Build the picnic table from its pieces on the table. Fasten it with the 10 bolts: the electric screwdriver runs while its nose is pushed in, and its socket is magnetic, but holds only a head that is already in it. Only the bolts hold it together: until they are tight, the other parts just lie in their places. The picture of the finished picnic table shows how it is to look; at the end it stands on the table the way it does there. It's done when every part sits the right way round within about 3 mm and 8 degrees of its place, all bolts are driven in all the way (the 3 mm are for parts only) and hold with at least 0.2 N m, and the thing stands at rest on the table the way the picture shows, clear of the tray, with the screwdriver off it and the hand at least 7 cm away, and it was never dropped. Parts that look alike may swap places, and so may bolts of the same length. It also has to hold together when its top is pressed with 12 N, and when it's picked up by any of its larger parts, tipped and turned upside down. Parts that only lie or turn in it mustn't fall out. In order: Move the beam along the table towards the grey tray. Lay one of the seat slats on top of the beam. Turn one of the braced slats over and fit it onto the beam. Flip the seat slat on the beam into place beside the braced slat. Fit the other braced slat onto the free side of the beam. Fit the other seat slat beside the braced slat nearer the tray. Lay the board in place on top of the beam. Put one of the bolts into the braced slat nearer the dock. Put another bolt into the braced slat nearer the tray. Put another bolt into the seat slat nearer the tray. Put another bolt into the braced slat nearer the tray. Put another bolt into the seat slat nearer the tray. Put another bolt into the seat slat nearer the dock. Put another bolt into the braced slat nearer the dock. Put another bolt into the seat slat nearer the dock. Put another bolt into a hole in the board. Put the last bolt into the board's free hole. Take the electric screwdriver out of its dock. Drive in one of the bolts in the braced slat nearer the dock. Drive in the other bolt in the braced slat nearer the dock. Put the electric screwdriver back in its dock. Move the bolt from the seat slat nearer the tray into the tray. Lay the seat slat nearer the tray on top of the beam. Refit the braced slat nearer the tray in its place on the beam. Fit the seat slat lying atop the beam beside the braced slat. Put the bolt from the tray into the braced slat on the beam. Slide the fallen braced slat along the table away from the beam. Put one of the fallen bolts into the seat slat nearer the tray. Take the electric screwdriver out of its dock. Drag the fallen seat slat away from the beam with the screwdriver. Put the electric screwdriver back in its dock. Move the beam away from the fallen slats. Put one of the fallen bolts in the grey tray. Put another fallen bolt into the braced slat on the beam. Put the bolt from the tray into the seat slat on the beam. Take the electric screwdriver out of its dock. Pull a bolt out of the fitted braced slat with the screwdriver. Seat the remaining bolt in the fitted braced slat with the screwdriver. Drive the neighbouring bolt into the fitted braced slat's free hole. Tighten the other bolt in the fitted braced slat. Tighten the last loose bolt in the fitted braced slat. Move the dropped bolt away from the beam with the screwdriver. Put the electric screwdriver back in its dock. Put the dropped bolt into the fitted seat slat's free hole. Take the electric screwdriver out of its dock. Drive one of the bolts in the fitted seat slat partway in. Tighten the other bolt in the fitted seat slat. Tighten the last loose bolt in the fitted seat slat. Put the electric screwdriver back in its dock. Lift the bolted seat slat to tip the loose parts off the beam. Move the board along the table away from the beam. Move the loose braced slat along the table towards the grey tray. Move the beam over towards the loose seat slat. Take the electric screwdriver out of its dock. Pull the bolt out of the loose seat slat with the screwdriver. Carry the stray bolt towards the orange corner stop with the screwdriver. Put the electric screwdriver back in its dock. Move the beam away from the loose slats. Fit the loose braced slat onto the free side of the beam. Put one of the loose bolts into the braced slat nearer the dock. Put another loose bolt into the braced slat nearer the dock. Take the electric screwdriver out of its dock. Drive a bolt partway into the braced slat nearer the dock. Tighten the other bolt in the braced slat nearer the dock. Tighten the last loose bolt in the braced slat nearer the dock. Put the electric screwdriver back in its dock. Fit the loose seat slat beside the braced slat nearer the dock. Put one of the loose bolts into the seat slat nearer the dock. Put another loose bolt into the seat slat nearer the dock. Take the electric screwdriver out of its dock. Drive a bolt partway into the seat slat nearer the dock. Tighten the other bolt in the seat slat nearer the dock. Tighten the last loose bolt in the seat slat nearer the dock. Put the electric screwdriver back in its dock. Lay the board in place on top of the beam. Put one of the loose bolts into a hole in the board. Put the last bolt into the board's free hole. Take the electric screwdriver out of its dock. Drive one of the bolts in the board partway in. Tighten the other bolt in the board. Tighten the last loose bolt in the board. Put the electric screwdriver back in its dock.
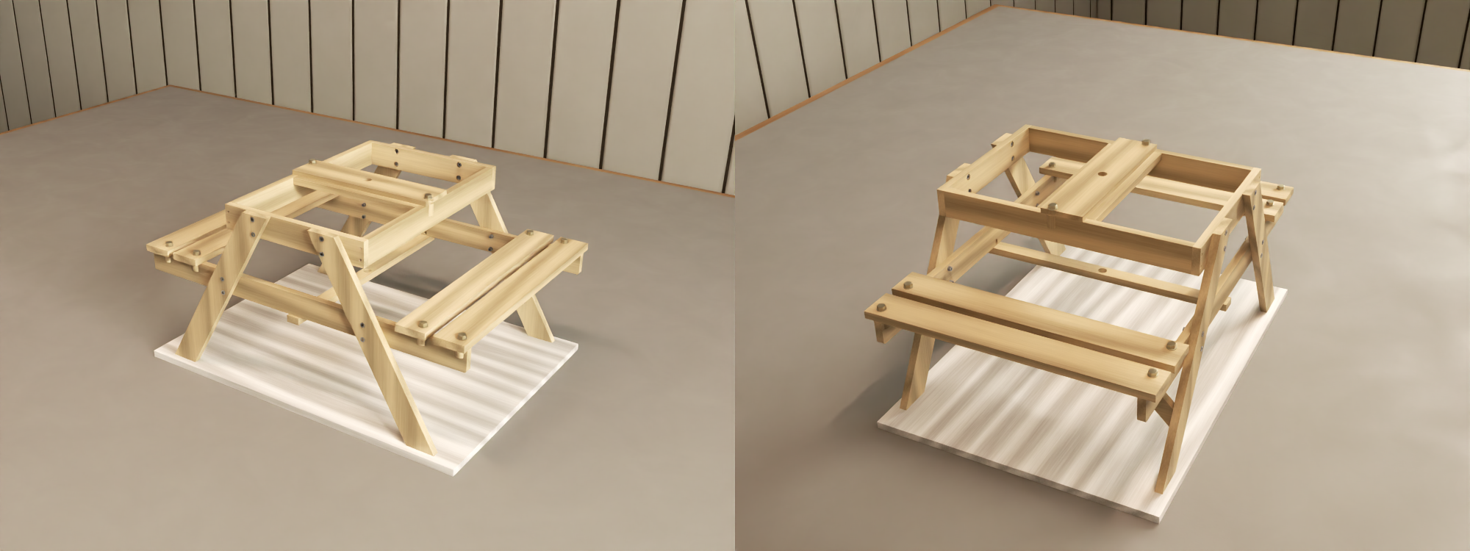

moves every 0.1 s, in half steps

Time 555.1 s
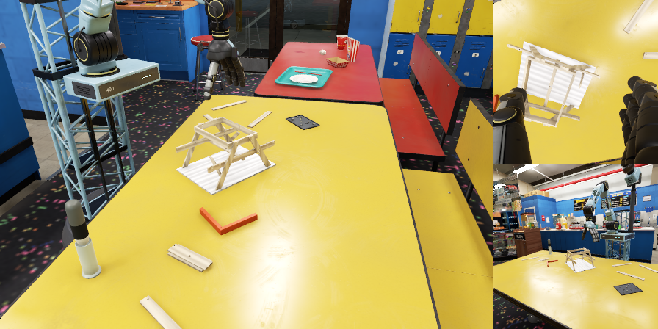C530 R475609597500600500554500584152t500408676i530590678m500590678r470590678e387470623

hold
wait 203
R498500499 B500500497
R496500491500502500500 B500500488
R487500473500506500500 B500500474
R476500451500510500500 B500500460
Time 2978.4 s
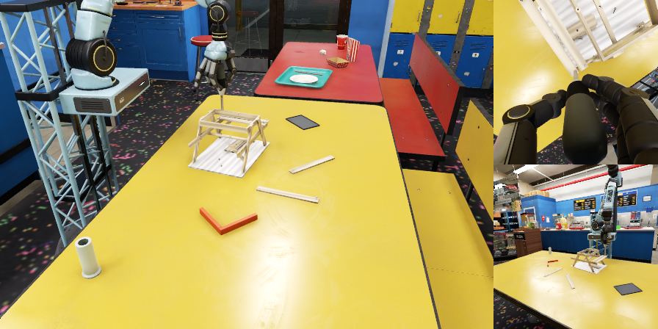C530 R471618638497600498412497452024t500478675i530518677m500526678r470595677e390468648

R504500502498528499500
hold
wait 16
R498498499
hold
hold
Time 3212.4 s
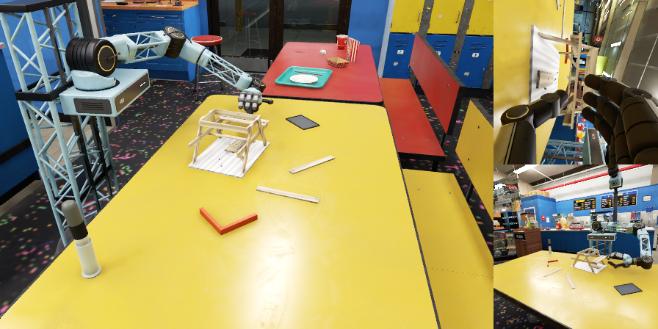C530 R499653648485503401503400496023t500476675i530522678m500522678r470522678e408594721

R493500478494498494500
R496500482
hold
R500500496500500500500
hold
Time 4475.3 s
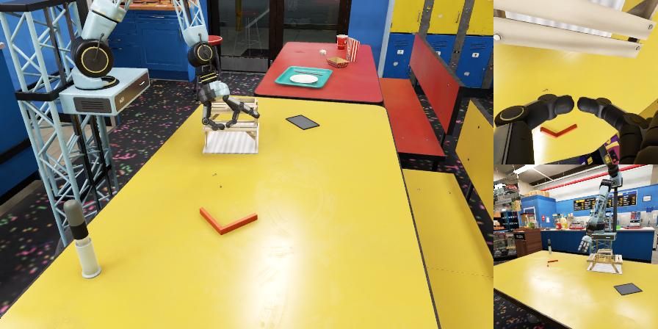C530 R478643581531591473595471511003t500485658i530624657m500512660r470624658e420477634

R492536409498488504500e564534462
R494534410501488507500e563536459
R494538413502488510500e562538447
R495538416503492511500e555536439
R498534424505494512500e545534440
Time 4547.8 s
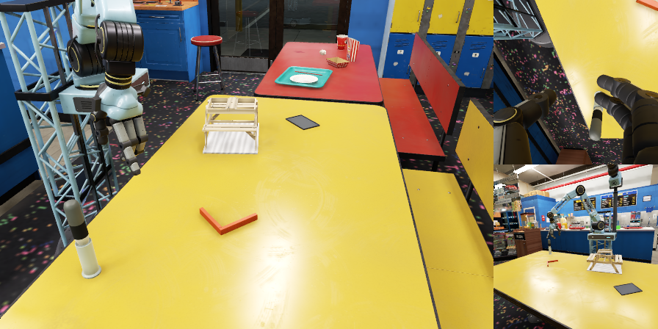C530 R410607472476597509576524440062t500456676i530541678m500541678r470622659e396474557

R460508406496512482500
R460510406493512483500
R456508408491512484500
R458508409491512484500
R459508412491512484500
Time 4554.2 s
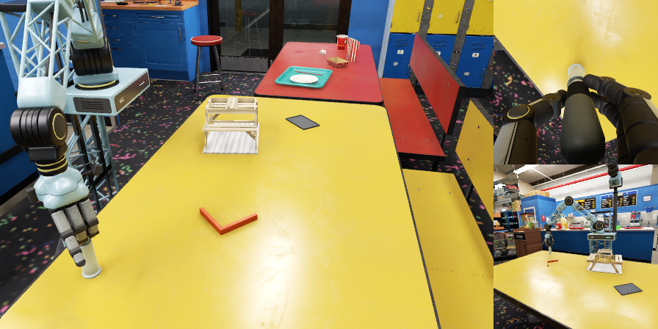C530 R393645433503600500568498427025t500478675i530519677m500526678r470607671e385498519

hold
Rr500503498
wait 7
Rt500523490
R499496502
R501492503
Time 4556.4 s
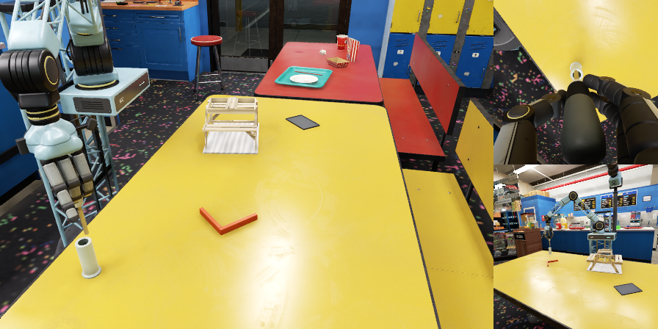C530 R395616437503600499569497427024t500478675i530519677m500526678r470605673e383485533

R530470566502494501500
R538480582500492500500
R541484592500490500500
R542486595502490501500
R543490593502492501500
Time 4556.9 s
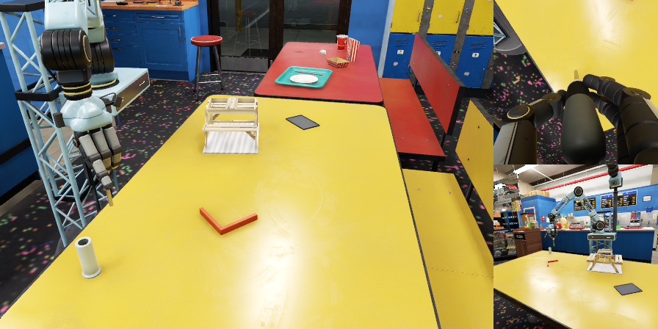C530 R406611460503600499574498433024t500478675i530519677m500526678r470605672e384474549

R543490593503492499500
R542488595503492499500
R543488593502492501500
R546488593502490501500
R546488593502490501500
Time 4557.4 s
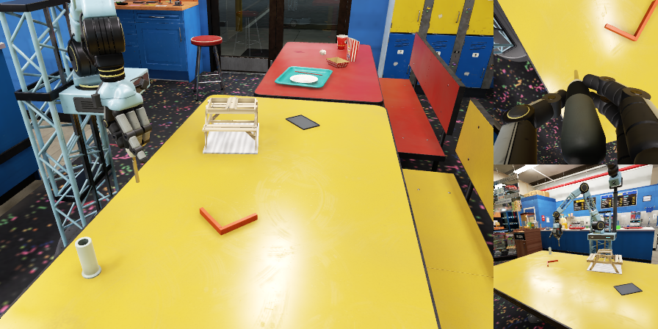C530 R418609486502600500579498439024t500478675i530519677m500526678r470605672e382466566

R543488593502492501500
R544490592500492500500
R545490590501490498500
R545490590503490499500
R545488590502492501500
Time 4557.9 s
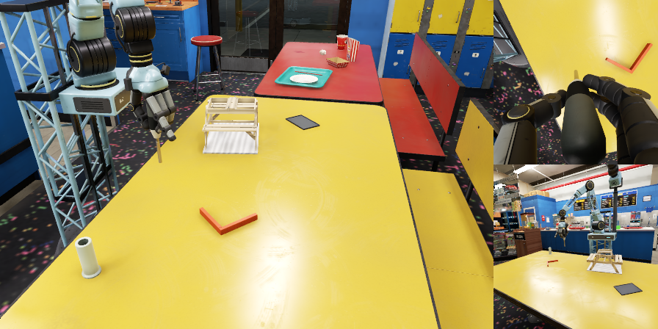C530 R430607510502600500584498446024t500478675i530519677m500526678r470605672e379461580

R546488593502492501500
R546490593502490501500
R544492592502490501500m500478492
R543492593503492499500
R540490594501492498500
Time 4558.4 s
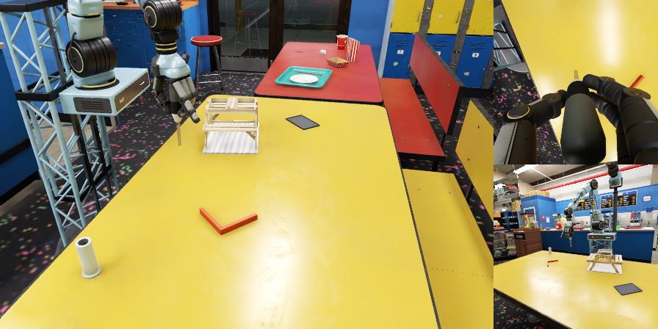C530 R442605536501600500588499453024t500478675i530519677m500526678r470605672e376459591

R540490594500492500500
R541488592502492501500
R542488591503490499500
R542488591503490499500
R543488593503492499500
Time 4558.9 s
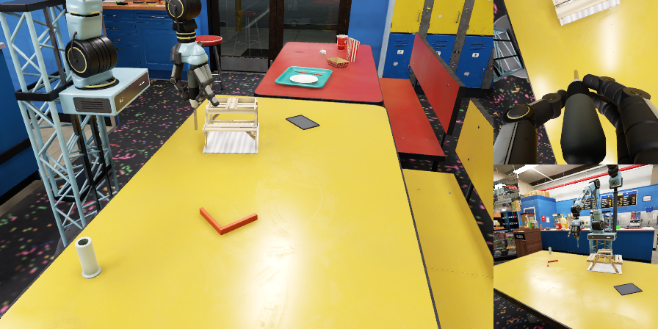C530 R453602561501600500592499461024t500478675i530519677m500526678r470605672e373458598

R542490595502492501500
R540488594502492501500
R540488590503490499500
R541490588503490499500
R545492590500492500500
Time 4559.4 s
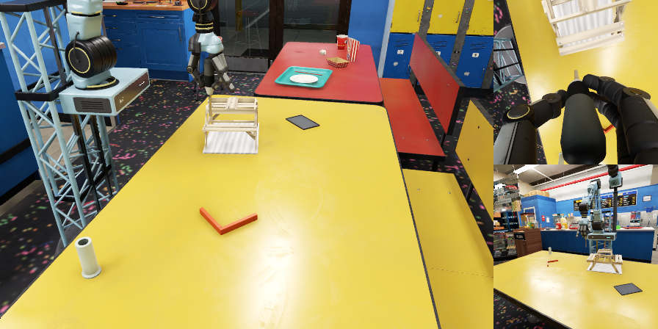C530 R463600584500600500595500468024t500478675i530519677m500526678r470605672e375458602

R546492593500492500500
R545488594503492499500
R541490592503492499500
R538496582503492499500
R531502569503492499500
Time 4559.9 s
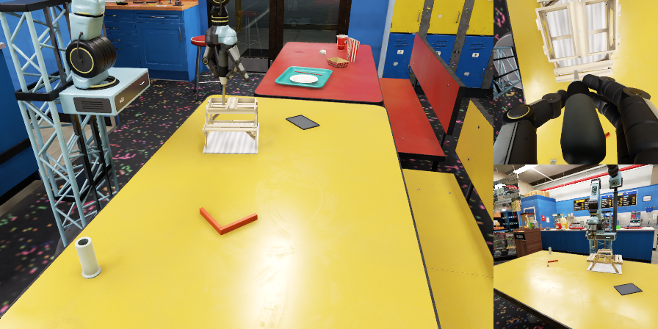C530 R475599610499600500597500476024t500478675i530519677m500526678r470605672e383459604

R523506546
R513508527501498498500
R506508510
R502508501
hold
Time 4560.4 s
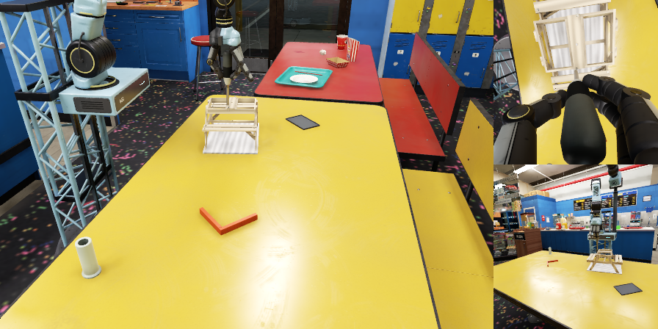C530 R478601615500600500597500478024t500478675i530519677m500526678r470605672e388460605

hold
R498496499
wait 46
Rt500522491
hold
hold
hold
hold
hold
hold
hold
R499498502
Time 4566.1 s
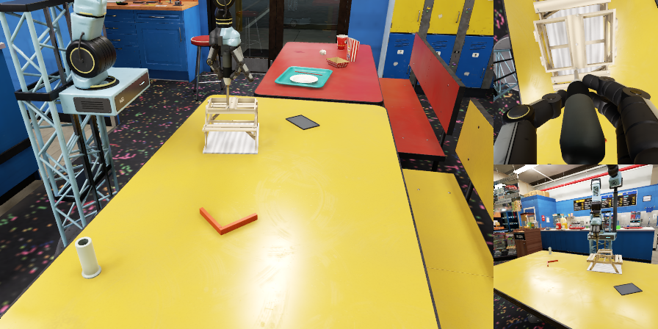C530 R478601615500600500597500477024t500478675i530519677m500525678r470605672e388460605

R499500506499500497500
R498500512498500495500
R499500511
hold
hold
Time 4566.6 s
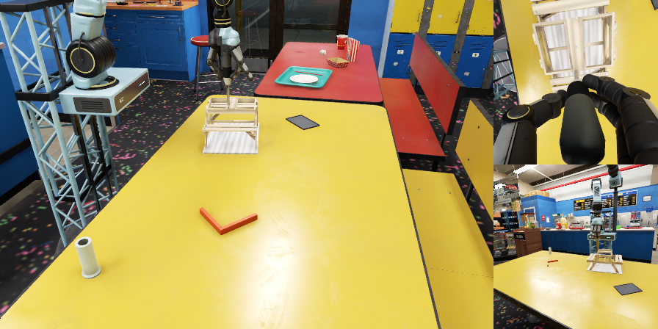C530 R478602617502600499597497477024t500478675i530519677m500525678r470605672e387460606

hold
hold
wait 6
R500498500
R500500500
R501502498
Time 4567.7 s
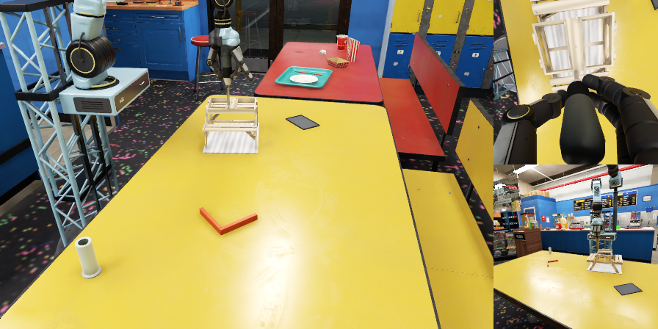C530 R478602617502600499597498477024t500478675i530519677m500525678r470605672e387460605

R499502497
R498500499
R498500499
R500500500
R500500500500506500500
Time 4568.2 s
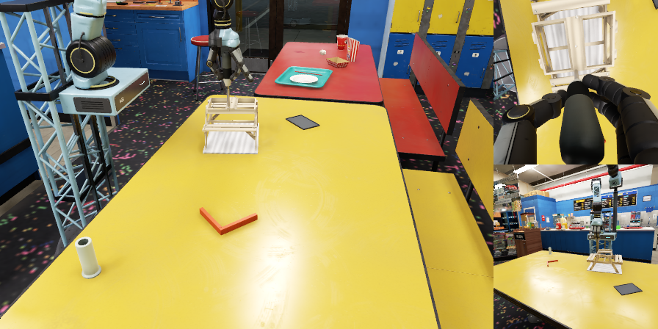C530 R478603617502600499597498477024t500478675i530519677m500525678r470605672e388460605

R497500501500520500500
R496500503500532500500
R496500503500538500500
R496500503500538500500
R496498503500536500500
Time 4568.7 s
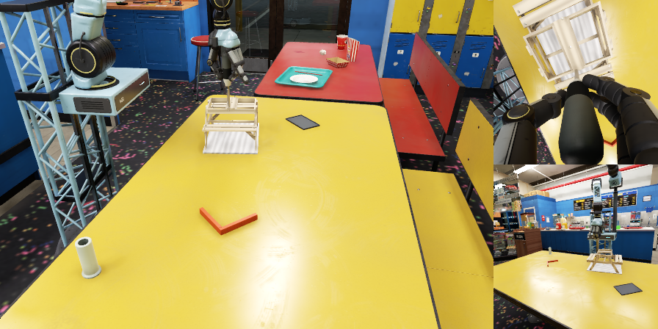C530 R477603617502600499587497451024t500478675i530519677m500525678r470605672e387460606

R498498504500536500500
R499500502500536500500
R499500502500522500500
R500498500500494500500
R502498496500470500500e501502489
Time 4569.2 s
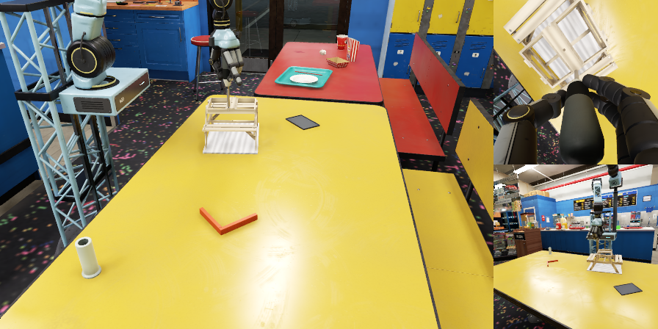C530 R477603618502600498576497435024t500478675i530518677m500525678r470605672e387460607

R503498495500462500500
R502498496500462500500
R503496499500464500500
R503496499500464500500
R504496497500464500500
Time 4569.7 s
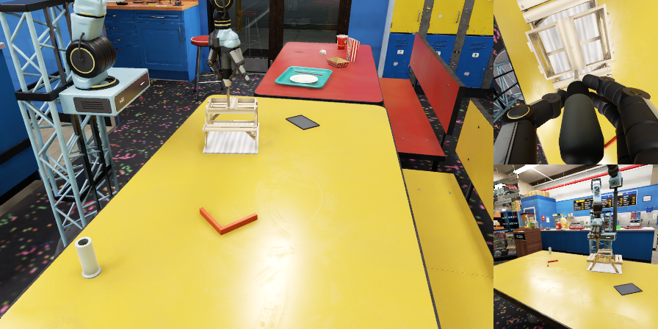C530 R478603617502600499594498465024t500478675i530518677m500525678r470605672e388460605

R502498496500464500500
R502498496501464498500
R503498499501464498500
R503498499500464500500
R504498497500464500500
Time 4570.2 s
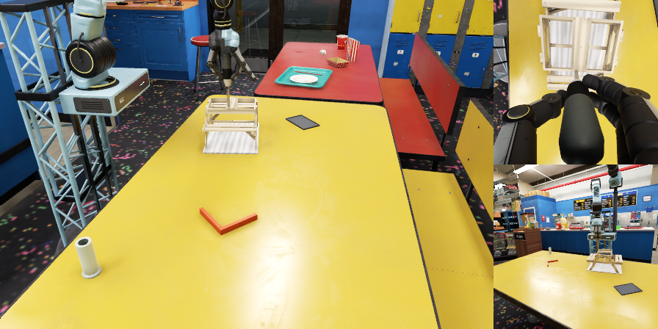C530 R478603617503600500600497499024t500478675i530518677m500525678r470605672e388461604

R504498497500464500500
R503496499500464500500
R504498500500464500500
R503498499500478500500
R498498499500506500500
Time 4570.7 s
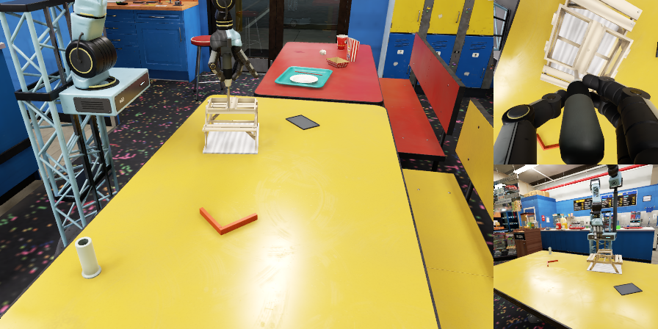C530 R479603616502600501596497529024t500478675i530518677m500525678r470605672e389461603

R496498500500528500500
R495498502502536501500
R495498502502538501500
R497498501500538500500
R497498501500536500500
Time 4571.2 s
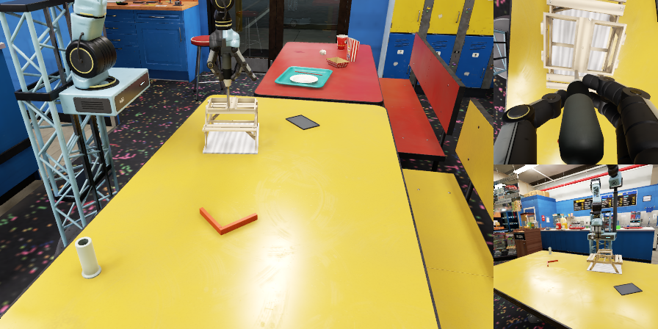C530 R478603617502600501600498502024t500478675i530518677m500525678r470605672e388461604

R496498500500536500500
R496496500500530500500
hold
Ri500482493
hold
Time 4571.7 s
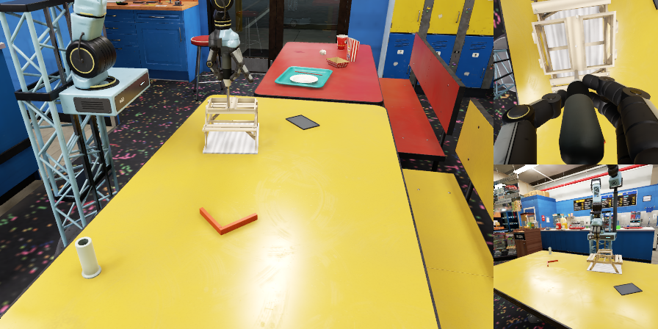C530 R478603617502600500598498478024t500478675i530519677m500525678r470605672e388460605

R500498500
hold
hold
hold
hold
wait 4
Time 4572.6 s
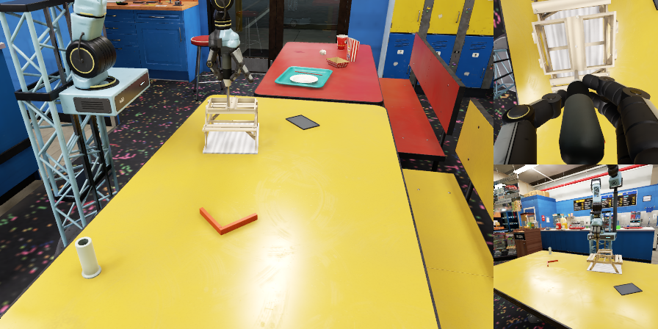C530 R478603617502600500598498478024t500478675i530519677m500525678r470605672e388460605

hold
hold
hold
hold
hold
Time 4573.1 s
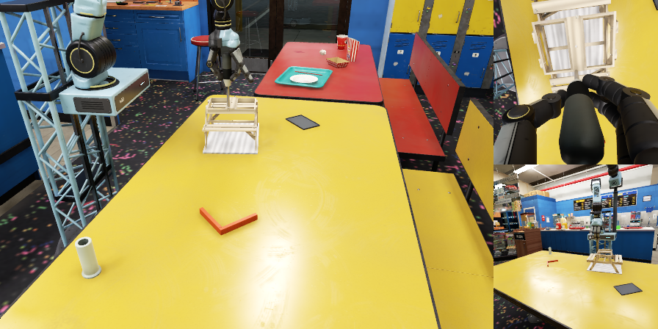C530 R478603617502600500598498478024t500478675i530519677m500525678r470605672e388460605

hold
hold
hold
hold
hold
hold
hold
hold
hold
hold
hold
hold
R500496500
hold
R500496500
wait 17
Rm500478491
hold
hold
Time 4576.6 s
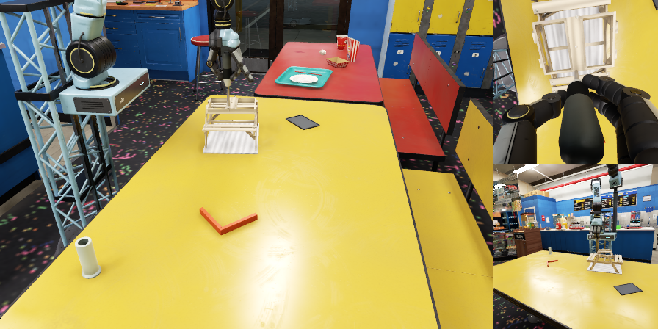C530 R478603617502600500598498478024t500478675i530518677m500525677r470605672e388460605

hold
hold
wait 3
R499500502
hold
R500500500
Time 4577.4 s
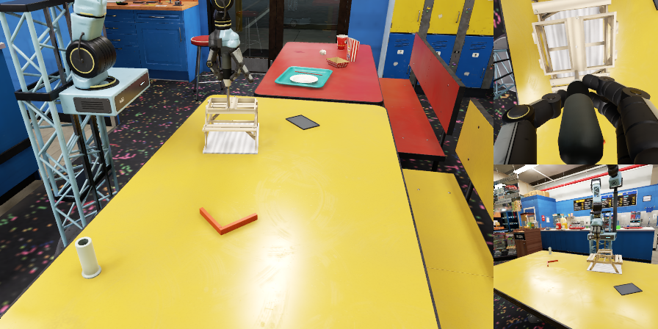C530 R478603617502600500598498478024t500478675i530518677m500525677r470605672e388461605

R501500498
hold
hold
hold
hold
hold
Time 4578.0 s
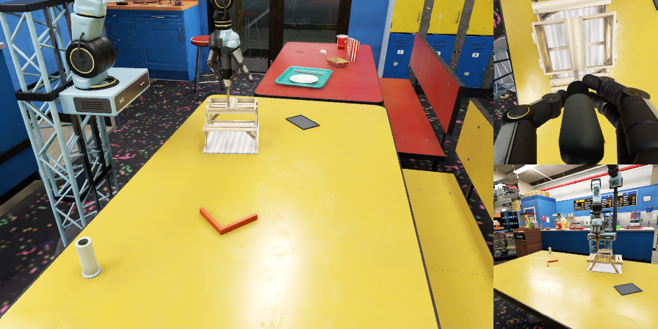C530 R478604617502600500598498478024t500478675i530518677m500525677r470605672e388461605

hold
hold
hold
hold
hold
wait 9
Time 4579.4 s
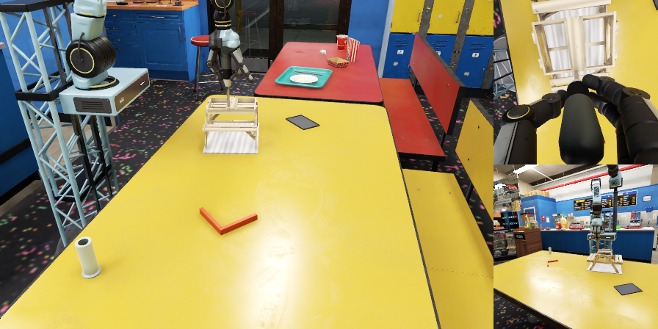C530 R478604617502600500598498478024t500478675i530518677m500525677r470605672e388461605

hold
hold
hold
hold
hold
hold
hold
hold
hold
hold
hold
hold
hold
Rm500478492
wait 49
R500500500
R500504500t500523490
R500506500
R498508499
R498508499500502500500
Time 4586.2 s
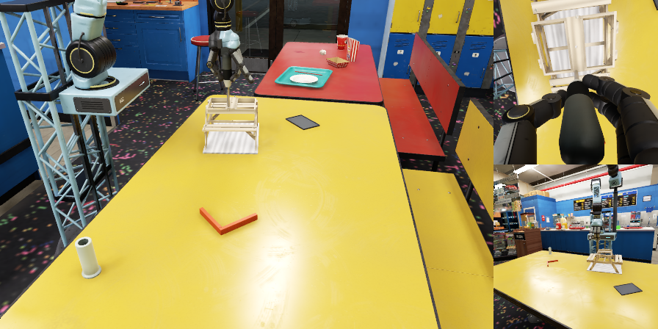C530 R478604617502600500598498478024t500478675i530518677m500525677r470605672e389461605

hold
hold
hold
hold
hold
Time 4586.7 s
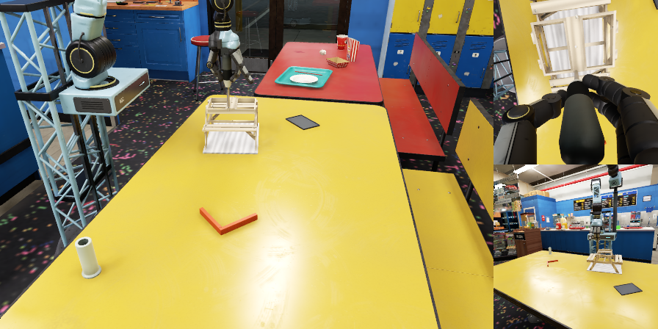C530 R478604617502600500597498477024t500478675i530518677m500525677r470605672e389461605

hold
hold
hold
hold
hold
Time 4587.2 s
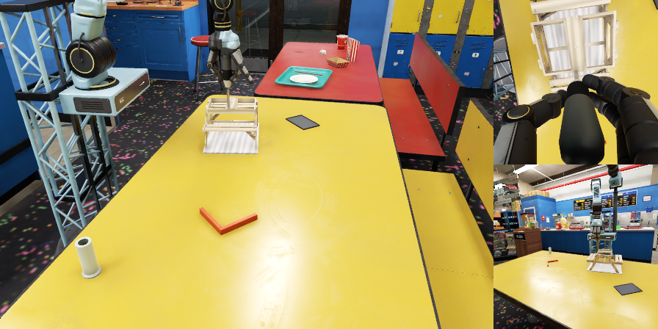C530 R478604617502600500597498477024t500478675i530518677m500525677r470605672e389461605

R500498500
R500496500
hold
hold
hold
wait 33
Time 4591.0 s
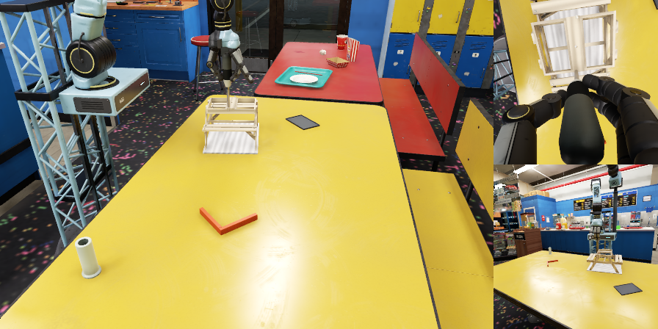C530 R478604617502600500597498477024t500478675i530518677m500525677r470605672e388461605

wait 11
R498504499
R498506499
R500508500
R500508500
hold
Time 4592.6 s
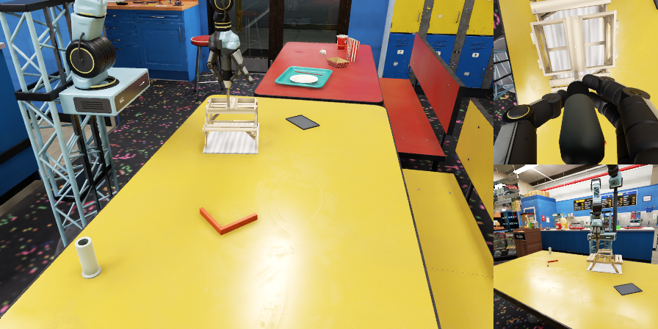C530 R478605617502600500597498478024t500478675i530518677m500525677r470605672e389461605

hold
hold
hold
hold
hold
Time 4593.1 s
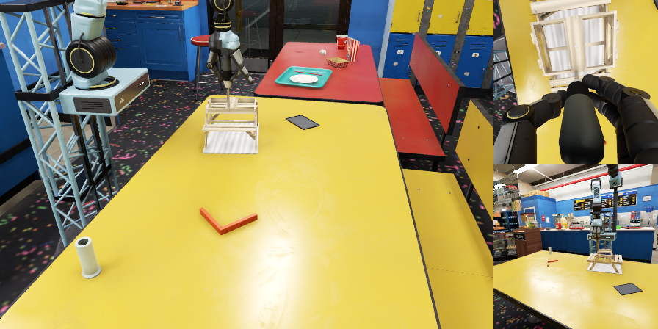C530 R478605617503600500597498478024t500478675i530518677m500525677r470605672e389461605

hold
R500502500
R500498500
hold
hold
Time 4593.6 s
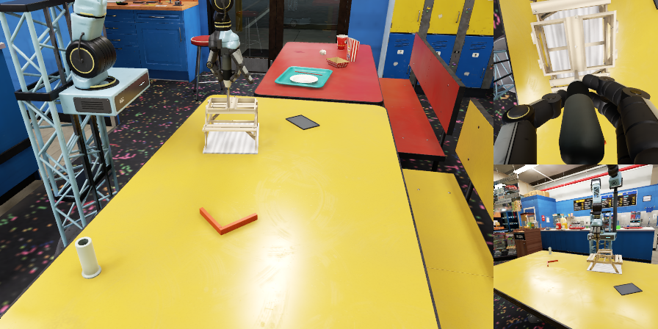C530 R478604617502600500597498478024t500478675i530518677m500525677r470605672e389461605

hold
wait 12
R500500509493500501500
R503500524479500505500
R508502540469500506500
R512506545464500508500
